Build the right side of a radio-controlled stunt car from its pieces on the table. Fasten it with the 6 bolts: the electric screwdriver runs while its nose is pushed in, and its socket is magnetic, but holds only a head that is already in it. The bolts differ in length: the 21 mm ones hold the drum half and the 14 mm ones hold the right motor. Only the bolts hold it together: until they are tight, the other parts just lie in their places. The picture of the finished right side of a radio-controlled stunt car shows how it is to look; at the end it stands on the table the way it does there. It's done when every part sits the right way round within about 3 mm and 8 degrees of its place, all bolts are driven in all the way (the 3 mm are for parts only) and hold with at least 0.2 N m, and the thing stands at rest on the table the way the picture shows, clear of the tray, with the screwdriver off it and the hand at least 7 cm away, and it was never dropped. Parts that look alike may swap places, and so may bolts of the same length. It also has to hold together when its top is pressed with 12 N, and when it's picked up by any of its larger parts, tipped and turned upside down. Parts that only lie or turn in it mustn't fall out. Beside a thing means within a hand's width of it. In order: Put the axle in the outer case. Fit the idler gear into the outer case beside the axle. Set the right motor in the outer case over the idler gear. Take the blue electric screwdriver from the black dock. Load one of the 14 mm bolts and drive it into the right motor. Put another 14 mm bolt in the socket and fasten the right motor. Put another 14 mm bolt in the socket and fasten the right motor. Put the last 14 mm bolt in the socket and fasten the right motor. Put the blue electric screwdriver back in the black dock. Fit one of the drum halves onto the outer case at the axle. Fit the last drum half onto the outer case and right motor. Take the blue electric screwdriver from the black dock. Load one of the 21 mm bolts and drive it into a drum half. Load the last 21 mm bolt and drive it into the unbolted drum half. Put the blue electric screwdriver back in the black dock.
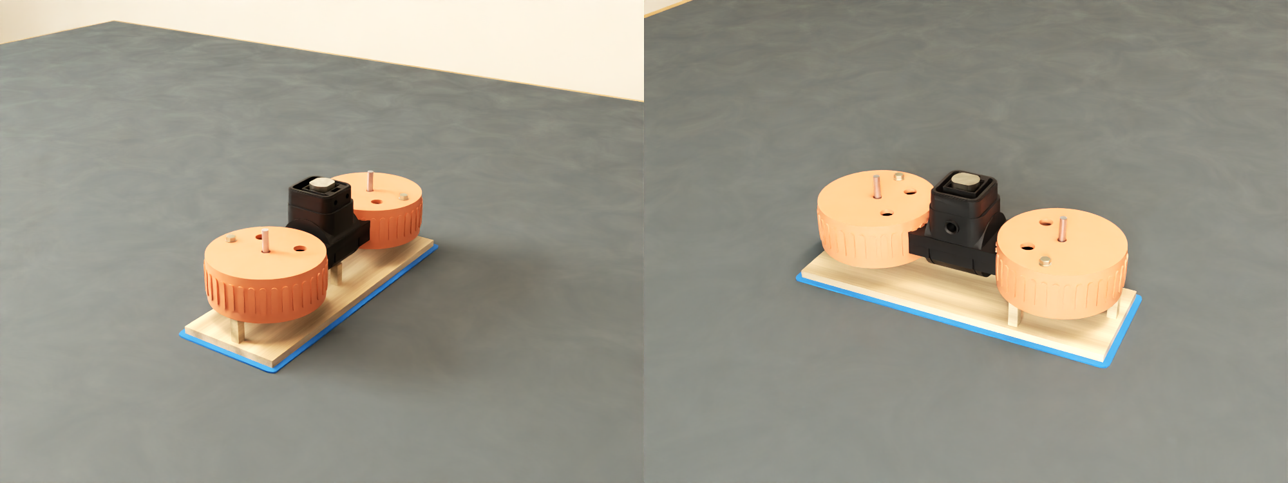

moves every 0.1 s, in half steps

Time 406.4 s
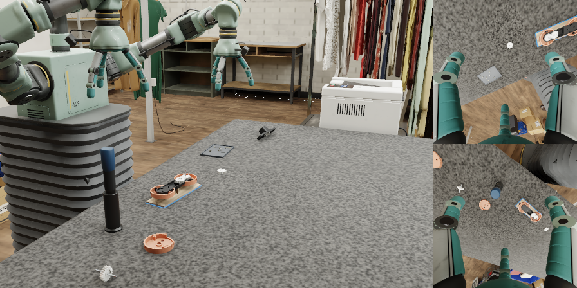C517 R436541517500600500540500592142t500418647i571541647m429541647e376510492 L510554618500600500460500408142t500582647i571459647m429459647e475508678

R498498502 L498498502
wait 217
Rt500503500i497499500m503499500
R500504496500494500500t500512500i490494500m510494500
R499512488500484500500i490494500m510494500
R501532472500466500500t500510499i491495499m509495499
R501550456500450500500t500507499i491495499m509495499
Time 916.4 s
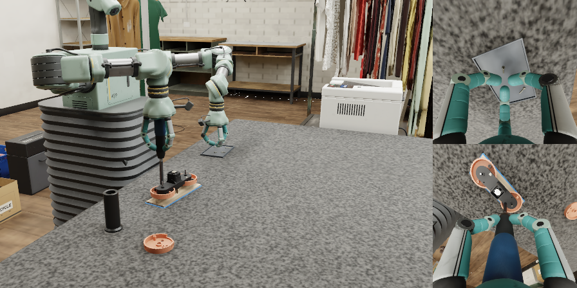C517 R459592557502600501473501404022t500482645i515508645m484513645e393533532 L500627668500600500402500520013t500515633i513493632m488493633e505545734

R496538498
hold
hold
hold
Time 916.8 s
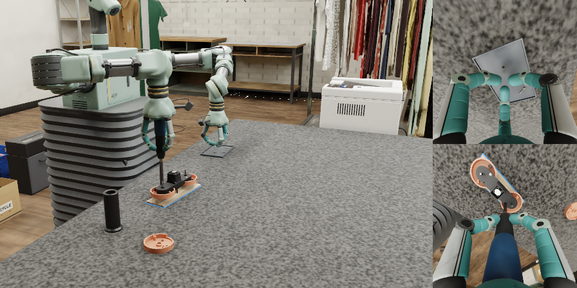C517 R459592557502600501473501404022t500482645i515508645m484513645e393533532 L500627668500600500402500520013t500515633i513493632m488493633e505545734

hold
R496538496
hold
hold
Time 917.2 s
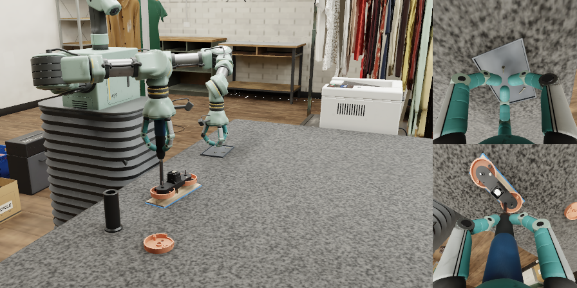C517 R459592557502600501473501404022t500482645i515508645m484513645e393533532 L500627668500600500402500520013t500515633i513493632m488493633e505545734

hold
hold
R496538496
hold
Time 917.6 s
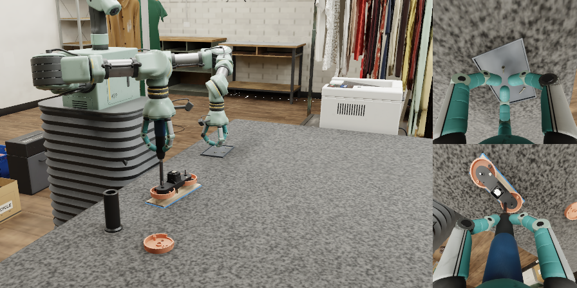C517 R459592557502600501473501404022t500482645i515508645m484513645e392534532 L500627668500600500402500520013t500515633i513493632m488493633e505545734

hold
hold
R498538498
hold
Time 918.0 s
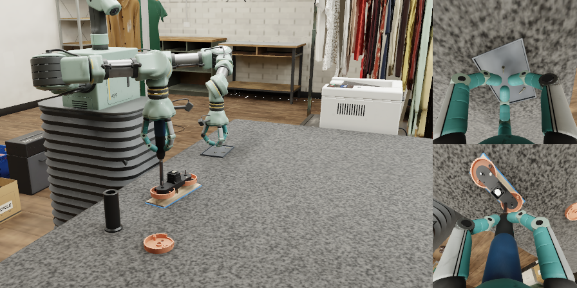C517 R459592557502600501473502404022t500482645i517503644m487517644e392534532 L500627668500600500402500520013t500515633i513493632m488493633e505545734

hold
hold
R496538496
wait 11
Re501554492
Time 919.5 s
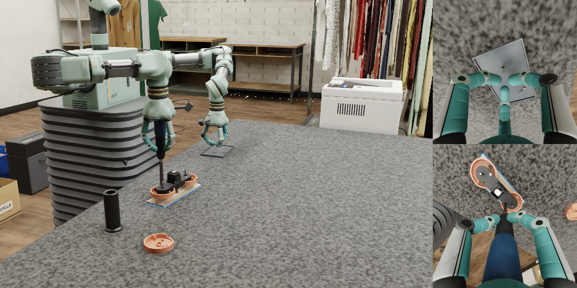C517 R459592557502600501473502404022t500482645i517503644m487517644e393534532 L500627668500600500402500520013t500515633i513493632m488493633e505545734

hold
hold
R496534496
R496524496
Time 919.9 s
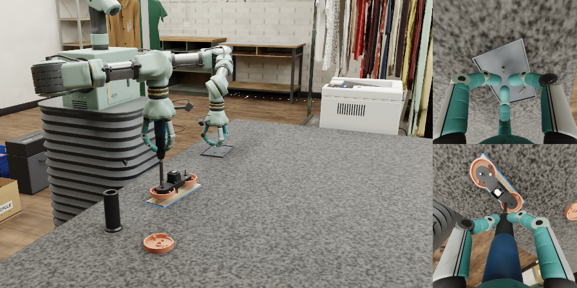C517 R459592557502600501473502404022t500482645i517503644m487517644e393538531 L500627668500600500402500520013t500515633i513493632m488493633e505545734

R496512496
R496504498
R496498498
R496496496502500498500m525476480
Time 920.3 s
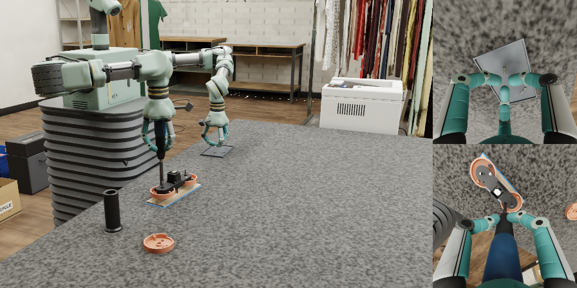C517 R459592557501600502473502404022t500481645i517503644m488517644e393538531 L501627667500600500402500520013t500515633i513493632m488493633e505545734

R493496493506500495500
R490498485513500492500
R485500474521500490500
R482500466529500487500
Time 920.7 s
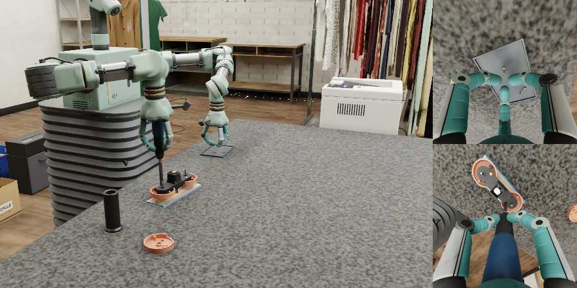C517 R458591554505600509473510404022t500481645i517503644m488517644e389539530 L500627667500600500402500520013t500515633i513493632m488493633e505545734

R479502460532500484500
R479502458534500484500
R482502462532500484500
R487502471525502489500
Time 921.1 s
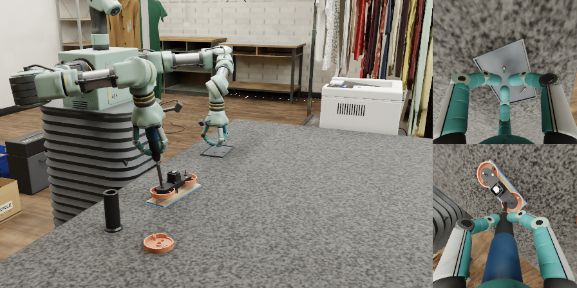C517 R456592549512596526475528407022t500481645i517503645m488517644e379543528 L500627667500600500402500520013t500515633i513493632m488493633e505545734

hold
hold
hold
R498494502
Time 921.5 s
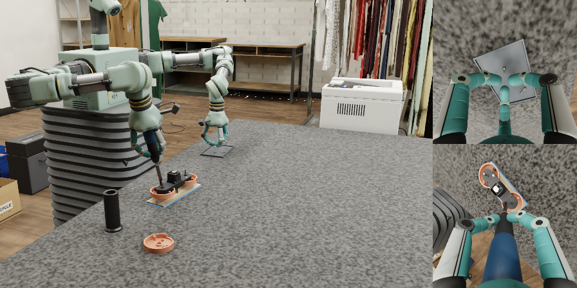C517 R455592547514594530475533409022t500481645i517503645m488517645e377545528 L500627667500600500402500520013t500515633i513493632m488493633e505545734

hold
hold
hold
hold
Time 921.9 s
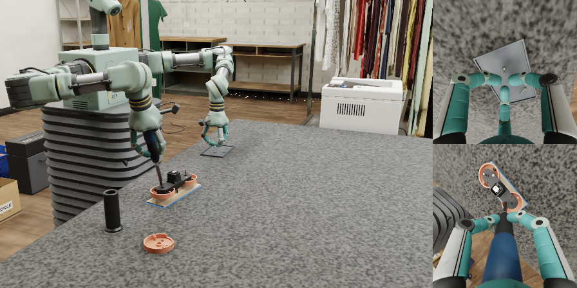C517 R455592547514594530475533409022t500481645i517503645m488517645e377545528 L500627667500600500402500520013t500515633i513493632m488493633e505545734

hold
hold
hold
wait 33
L498500502
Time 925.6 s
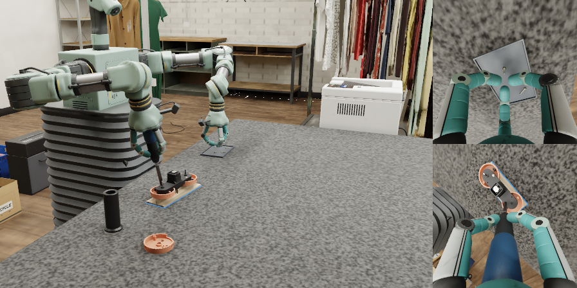C517 R455592547514594530475533409022t500481645i517503645m488517645e376545528 L500627667500600500402500520013t500515633i513493632m488493633e505545734

L500504502
L500508502
L502510502
L500512502
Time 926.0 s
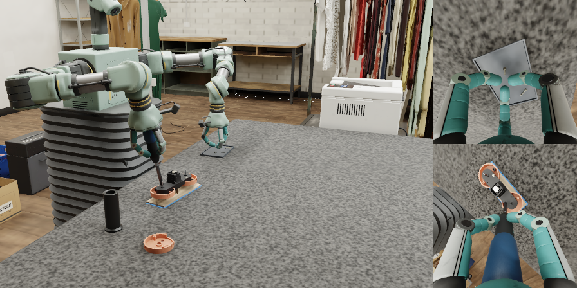C517 R455592547514594530475533409022t500481645i517503645m488517645e376545528 L501628667500600500402500520013t500515633i513493632m488493633e505545734

L500512502
L498512502
L498512502
L498512502
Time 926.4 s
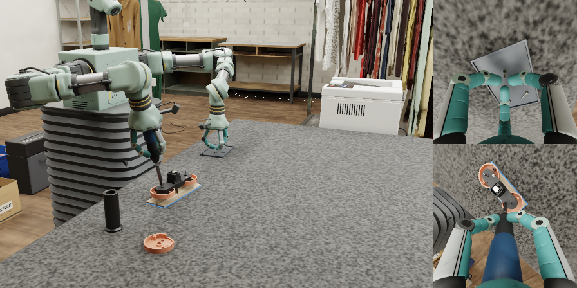C517 R455592547514594530475533409022t500481645i517503645m488517645e376545528 L501630667500600500402500520013t500515633i513493632m488493633e505547733

L498512502
Ri469490480 L498510502
L500510502
L500510502
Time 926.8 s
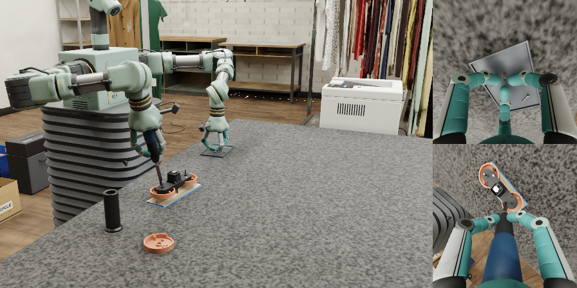C517 R455592547514594530475533409022t500481645i517503645m488517645e376545528 L501632667500600500402500520013t500515633i513493632m488493633e505548733

hold
L498506504
L498504504
L498504504
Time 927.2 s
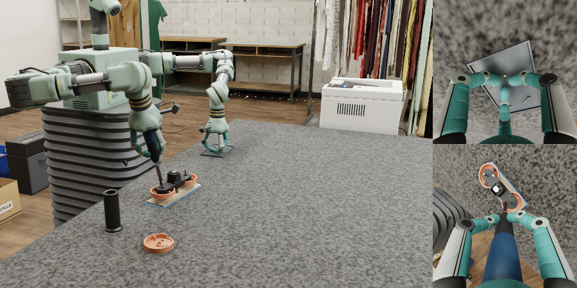C517 R455592547514594530475533409022t500481645i517503645m488517645e376545528 L501634667500600500402500520013t500515633i513493632m488493633e505549733

L498504502
hold
L498502502
L498504502
L498498502
hold
Rm524476480 Li500500501
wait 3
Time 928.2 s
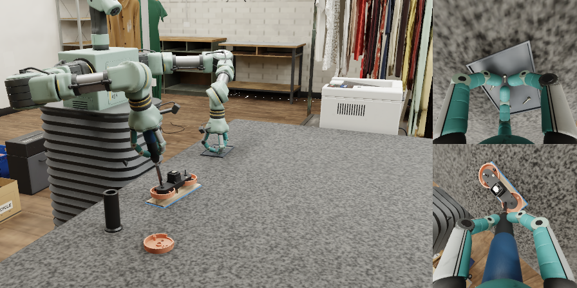C517 R455592547514594530475533409022t500481645i517503645m487517645e376545528 L501634667500600500402500520013t500514632i513493633m488493632e505549733

hold
Lt500495500i496503500m504503500
hold
Lt500495500i496503500m504503500
Lt500495500i496502500m504502500
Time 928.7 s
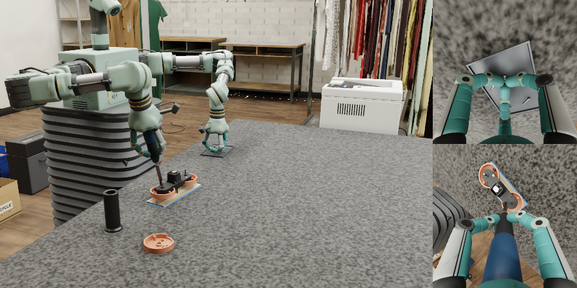C517 R455592547514594530475533409022t500481645i517503645m487517645e376545528 L501634667500600500402500520003t500509632i509495633m491495632e505549733

Lt500495500i496502500m504502500
L498500502t500495500i496502500m504502500
Lt500499499i498501499m502501499
Lt500498497i496503496m504503496
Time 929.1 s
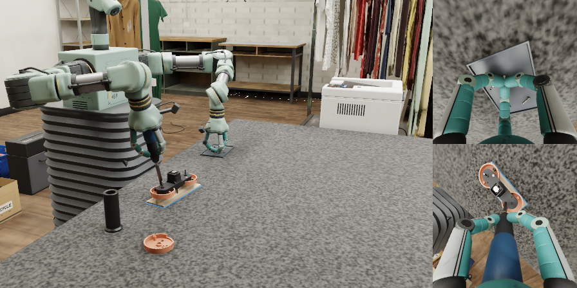C517 R455592547514594530475533409022t500481645i517503645m487517645e376545528 L501634667500600500402500520000t500507633i507496633m493496633e505549733

L500500502
L498498502t500495497i494504496m506503496
Lt500495498
hold
hold
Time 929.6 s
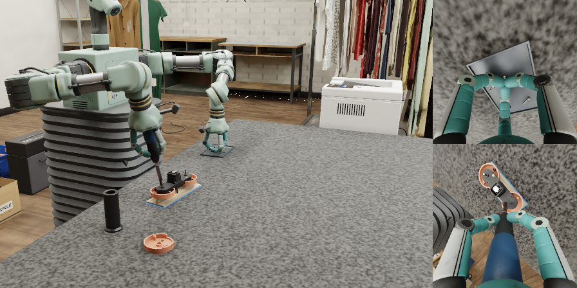C517 R455592547514594530475533409022t500481645i517503645m487517645e376545528 L501634667500600500402500520000t500507633i507496633m493496633e505549733

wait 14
Li495505496
hold
hold
hold
R498492502 L500496502
R498486502 L500492502
R498470502 L498484502
R498452504 L498474500
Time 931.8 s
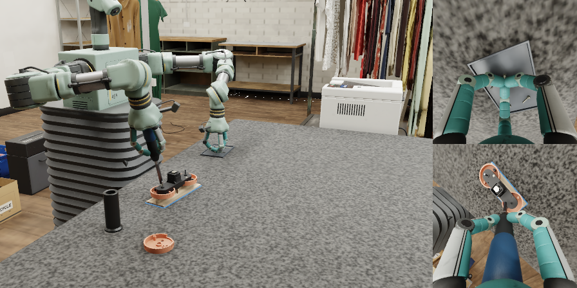C517 R455591547514594530475533409022t500481645i517503645m487517645e376544528 L501633667500600500402500520000t500507633i507496633m493496633e505549733

R503428512502504498500 L495460491498498502500
R507410523508508497500 L494448479494498505500
R513404547515518494500 L489436453487496510500
R518410570523526493500 L482430428479496514500
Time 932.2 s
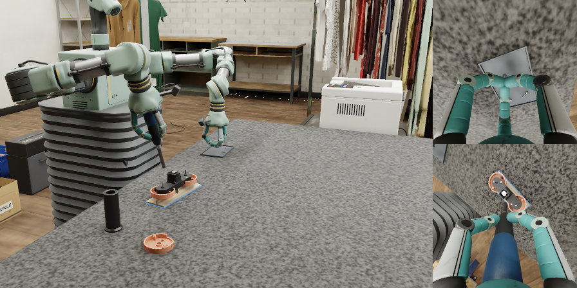C517 R456578551518593534470538412022t500481645i517503645m487517645e377541528 L500625663497600497402498519000t500507633i507496633m493496633e505545732

R523428598533536490500 L475428404472494521500
R529444617541542489500 L471428389467494526500
R531458629547544491500 L470432381465492528500
R533466633549544490500m524475480 L470434377463492528500
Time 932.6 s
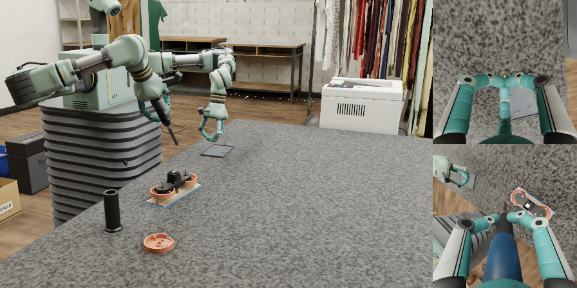C517 R461570568531583546456555430022t500481645i517503645m487517645e378542528 L495615645485597480402488517000t500507633i507496633m493496633e506546728

R533476629547540493500 L470434375463492528500
R534486619544534495500e516524500 L468436375463492528500
R531498597534524496500 L469442385467492528500
R528510573524516497500 L470450399471494525500
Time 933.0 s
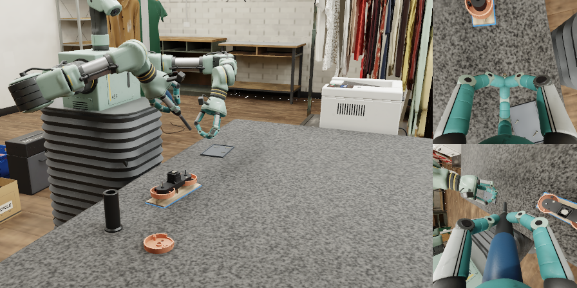C517 R467568586542571556447569451022t500481645i517503645m487517645e379546528 L491605625472588462404477516000t500507633i507496633m493496633e506550719

R524514550 L477460422476496519500
R516514530 L484472445481496514500
R508508519 L490482469
hold
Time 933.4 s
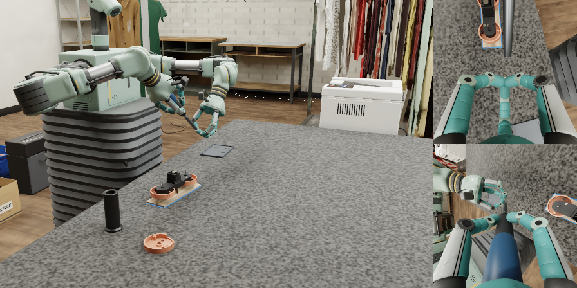C517 R470570591543569558446572456022t500481645i516503645m487517645e382548528 L488601616467582454406471516000t500507633i507496633m493496633e506554714

hold
hold
hold
Ri470489479
hold
hold
hold
hold
hold
Li495505495
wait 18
Rm524474480
hold
hold
hold
hold
hold
hold
hold
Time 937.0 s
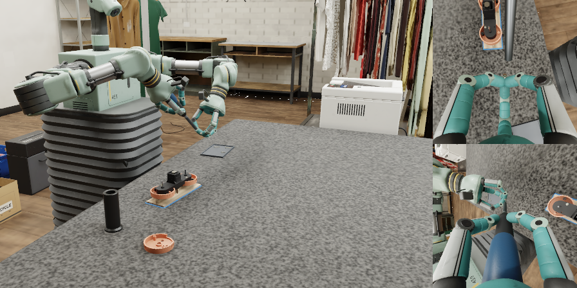C517 R470571591544569558446572456022t500481645i516503645m487517645e382548528 L488601616467582453406471516000t500507633i507496633m493496633e506554714

R500496504496494496500
R500498504493488491500
R505500507486476479500
R507504509479464470500
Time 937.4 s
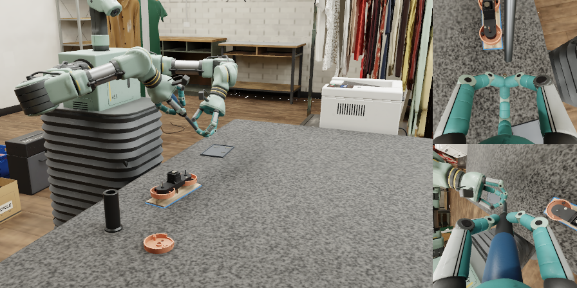C517 R470571591543569559454573449022t500481645i516503645m487517645e383548528 L488601616467582453406471516000t500507633i507496633m493496633e506554714

R509504511471454461500
R509504511469448457500
R511504511467444455500
R512506513469446457500m524474479
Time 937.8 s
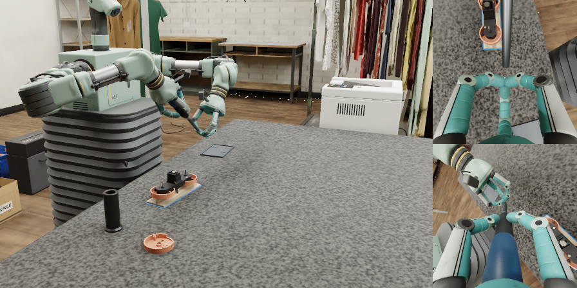C517 R472572592543568559482571431022t500481645i516503645m487517645e385549529 L488601616467582453406471516000t500507633i507496633m493496633e506554714

R510506513474454463500
R507506511478464468500
R507504511486476479500
R505504509 L498496502
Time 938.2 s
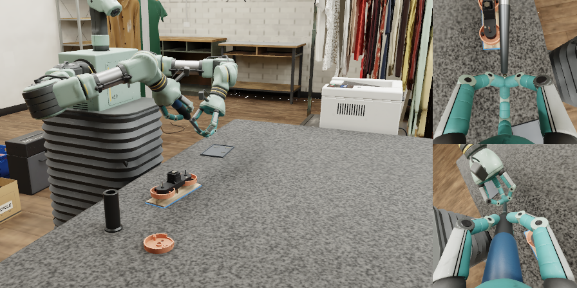C517 R474574594542568560512561422022t500481645i516503645m487517645e387551529 L488601616467582453406471516000t500507633i507496633m493496633e506554714

R503502510
R501500506502502502500
R498500504512522517500
R496498502524542534500
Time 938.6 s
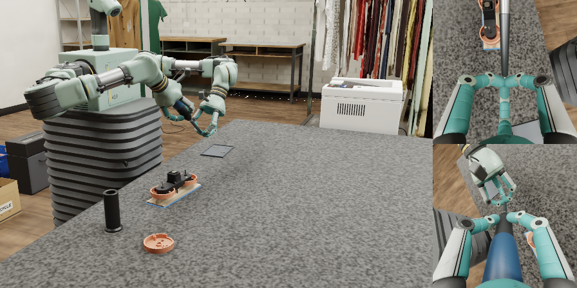C517 R474574594542568560507563423022t500481645i516503645m487517645e388551529 L488601616467582453406471516000t500507633i507496633m493496633e506554714

R494498503533558547500
R494496505538566554500
R496496504541568556500e500492500
R500496504541570556500
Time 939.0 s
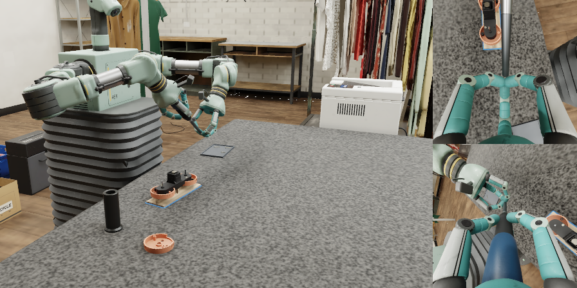C517 R474575595543568559464573442022t500481645i516503645m487517645e387551529 L488601616467582453406471516000t500507633i507496633m493496633e506554714

R502496502541570556500 Li494503496
R500500502541570558500
R498500500541568558500
R496500500539568558500
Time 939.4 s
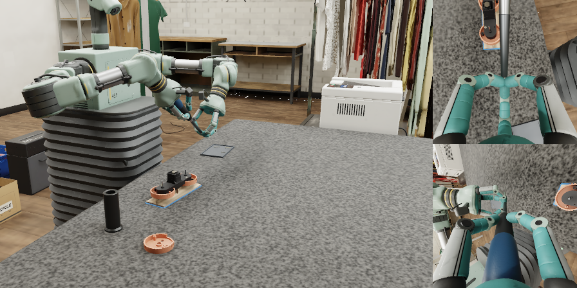C517 R474575594544569558428565477022t500481645i516503645m487517645e387550529 L488601616467582453406471516000t500507633i507496633m493496633e506554714

R494500503539568558500
R494498505534560550500
R497496506514526521500
R499494506490486487500
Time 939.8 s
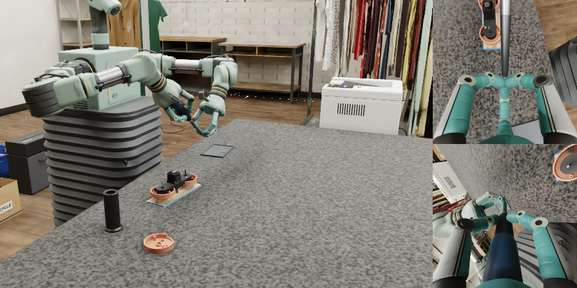C517 R473575594544570556413548507022t500481645i517503645m487517645e387549529 L488601616467582453406471516000t500507633i507496633m493496633e506554714

R501494506471454461500
R502494504464438450500
R502494504461432444500
R502496502461430444500
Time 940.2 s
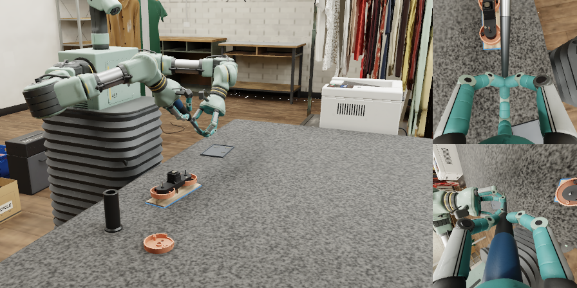C517 R474575595544569557431567472022t500481645i516503645m487517645e387550529 L488601616467582453406471516000t500507633i507496633m493496633e506554714

R500496504459430442500
R500494504459430442500e506500501
R500494504459430442500
R500494504459430442500
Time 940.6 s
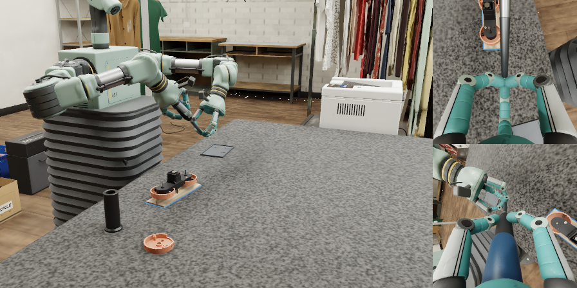C517 R474575595543569559464573441022t500481645i516503645m487517645e388550529 L488601616467582453406471516000t500507633i507496633m493496633e506553714

R499496506461430442500m524473479
R499496506466440451500
R498496504486476479500
R498496504510516513500
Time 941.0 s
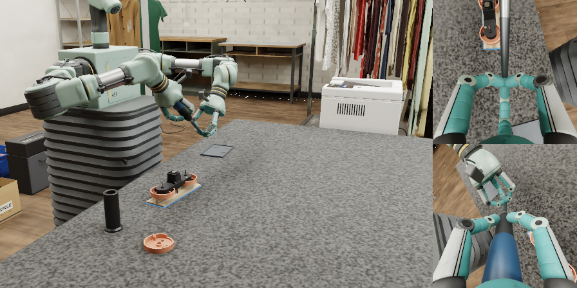C517 R474575595542568560503565424022t500481645i516503645m487517645e388551529 L488601616467582453406471516000t500507633i507496633m493496633e506553714

R498498502528546537500 Lt500495497
R498498502538562550500
R498498500540568554500
R498498502543568556500 Li495504496
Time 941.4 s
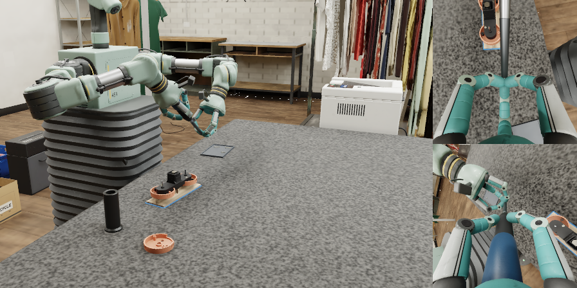C517 R474575595544568559464573442022t500481645i516503645m487517645e388551529 L488601616467582453406471516000t500507633i507496633m493495633e506553714

R498498502541568558500e502492500
R496498502541568558500
R496498504541570558500
R496498504538566554500i470490480 Lt500495496
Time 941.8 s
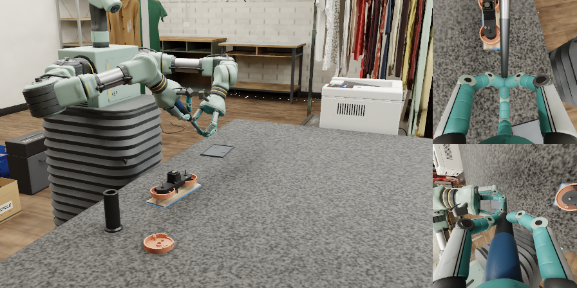C517 R474576595544569558427565477022t500481645i517502645m487517645e387550529 L488601616467582453406471516000t500507633i507496633m493495633e506553714

R496496502527548539500
R496492500
R494488497
R491484495502502502500
